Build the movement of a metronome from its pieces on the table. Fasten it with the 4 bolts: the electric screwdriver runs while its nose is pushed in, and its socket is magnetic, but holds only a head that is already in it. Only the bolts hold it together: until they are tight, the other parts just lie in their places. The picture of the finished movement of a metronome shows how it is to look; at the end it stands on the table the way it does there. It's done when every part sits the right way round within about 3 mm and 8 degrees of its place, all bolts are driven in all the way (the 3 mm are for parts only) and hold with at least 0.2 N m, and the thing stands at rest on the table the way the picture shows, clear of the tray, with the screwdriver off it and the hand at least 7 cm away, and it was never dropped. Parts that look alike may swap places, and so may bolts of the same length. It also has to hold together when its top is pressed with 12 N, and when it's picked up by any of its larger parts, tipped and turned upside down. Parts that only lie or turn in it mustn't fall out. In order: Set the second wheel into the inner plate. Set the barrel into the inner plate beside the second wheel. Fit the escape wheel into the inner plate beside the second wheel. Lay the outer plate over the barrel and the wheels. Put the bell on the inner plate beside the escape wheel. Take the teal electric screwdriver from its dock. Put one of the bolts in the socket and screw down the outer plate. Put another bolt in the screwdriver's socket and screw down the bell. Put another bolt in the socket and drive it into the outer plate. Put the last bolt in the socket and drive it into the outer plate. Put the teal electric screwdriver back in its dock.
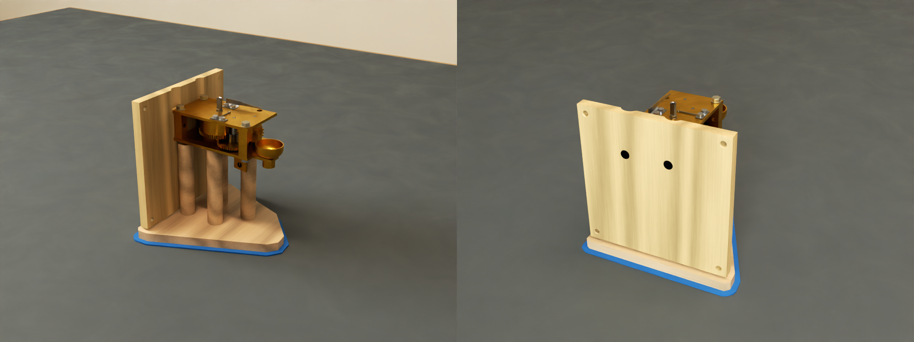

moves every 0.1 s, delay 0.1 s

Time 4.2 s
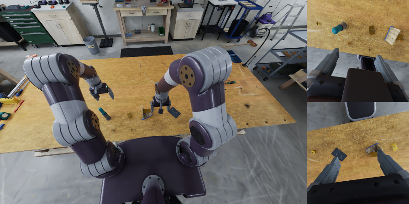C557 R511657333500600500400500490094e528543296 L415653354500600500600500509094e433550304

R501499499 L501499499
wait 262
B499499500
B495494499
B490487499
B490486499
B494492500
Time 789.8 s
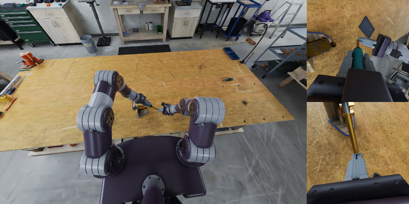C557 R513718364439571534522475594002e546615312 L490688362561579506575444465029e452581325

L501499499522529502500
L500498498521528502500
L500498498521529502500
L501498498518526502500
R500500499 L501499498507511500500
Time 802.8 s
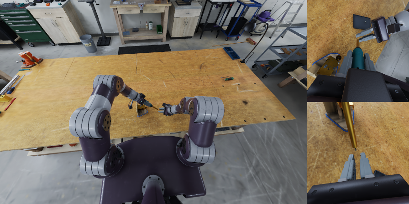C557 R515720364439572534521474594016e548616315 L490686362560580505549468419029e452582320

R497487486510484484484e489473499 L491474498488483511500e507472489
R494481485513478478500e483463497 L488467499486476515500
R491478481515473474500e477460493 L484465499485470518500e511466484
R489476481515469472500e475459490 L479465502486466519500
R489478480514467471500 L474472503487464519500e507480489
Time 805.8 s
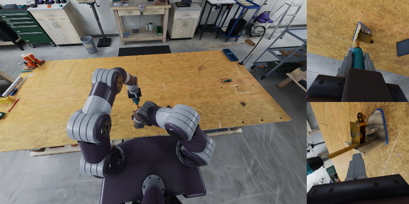C557 R463707356478564573519577438000e495605299 L466678365500600500598500521029e458571316

hold
R501499499500500500500
hold
hold
hold
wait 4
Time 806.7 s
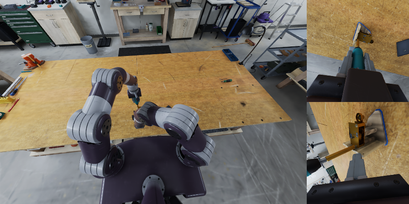C557 R463708356478564573518576438000e495605299 L466678365500600500598500521029e458572316

hold
hold
hold
hold
hold
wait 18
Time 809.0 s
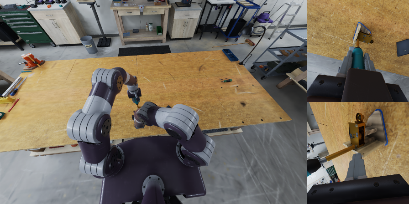C557 R463708356478564573518576438000e495605299 L466678365500600500598500521029e458572316

hold
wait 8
L499499499
L498499499
L498499499
L499499499
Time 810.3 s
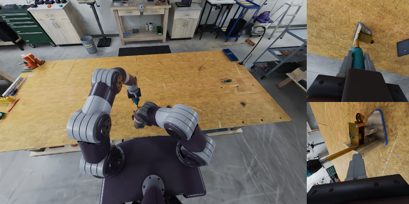C557 R463708356478564573518576438000e495605299 L465678365500600500598500521029e458572316

hold
L500500499
L501500498
L501500498
L501500499
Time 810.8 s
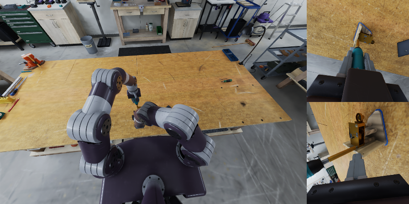C557 R463708356478564573518576438000e495605299 L465679365500600500598500521029e458572316

L501501499
L501501498
L501501498
hold
L501500499
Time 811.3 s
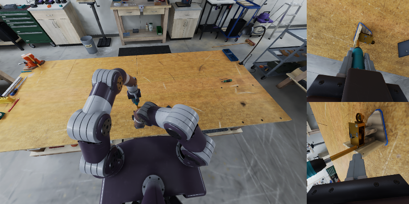C557 R463708356478564573518576438000e495605299 L465680364500600500598500521029e458572316

L500501499
L501498499
hold
hold
hold
hold
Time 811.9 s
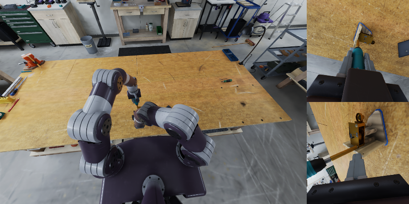C557 R463708356478564573518576438000e495605299 L465680364500600500598500521029e458573316

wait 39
R501501499 L501500498
R501503499 L501503498
R501504499 L501505498
R500504499 L500505499
R500504500
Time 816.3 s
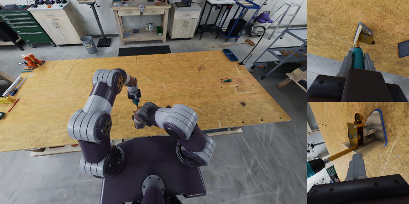C557 R463709356478564573518577438000e495607300 L465681365500600500598500521029e458573317

R500505500
L500504499
hold
L500504499
L500504499
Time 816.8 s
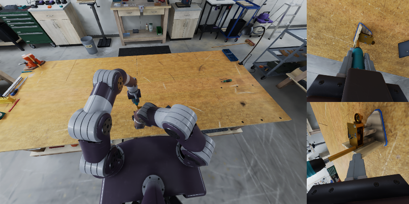C557 R463709357478563574518577439000e494607300 L464681365500600500598500521029e458574318

R500504500
L500504499
hold
L500504499
hold
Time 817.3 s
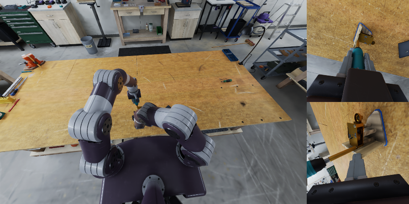C557 R463709357478563574518577439000e494607300 L464682365500600500598500521029e458574318

L500505499
hold
hold
R500505500
hold
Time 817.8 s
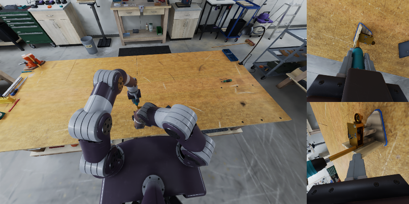C557 R463709357478564574518577439000e494607300 L464682365500600500598500521029e458574318

R500504500
L500505499
hold
hold
R500505500
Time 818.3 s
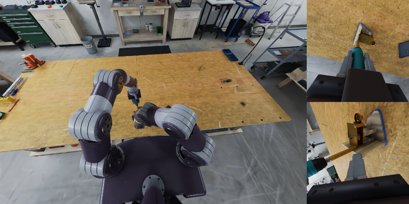C557 R463709357478564574518577439000e494607300 L464682365500600500598500521029e458574318

hold
L500505499
R500504500
hold
hold
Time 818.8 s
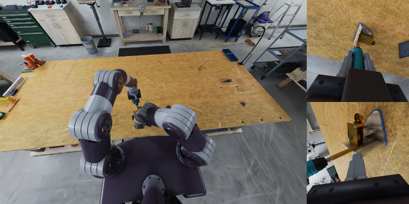C557 R463709357478563574518577439000e494607300 L464682365500600500598500521029e458574318

hold
hold
hold
hold
hold
Re477495517 Le501499505
